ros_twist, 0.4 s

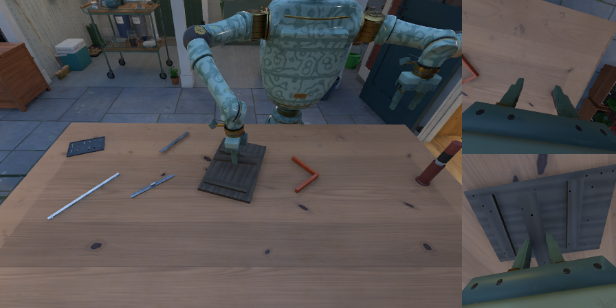R 516 -315 77, 1 7 -100, -98 22 1, 29. L 411 298 248, 0 0 -100, 0 100 0, 60. Base. Camera 1137 -340 690, -72 1 -69, 0 100 1

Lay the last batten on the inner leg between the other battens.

right_twist: {linear: {x: 0.004, y: -0.026, z: -0.008}, angular: {x: -0.11, y: 0.02, z: -0.14}}
right_gripper: {position: 0.019}
left_twist: {linear: {x: 0.000, y: -0.001, z: 0.000}, angular: {x: 0.00, y: 0.00, z: 0.00}}
left_gripper: {position: 0.060}
cmd_vel: {linear: {x: 0.000, y: 0.000}, angular: {z: 0.000}}
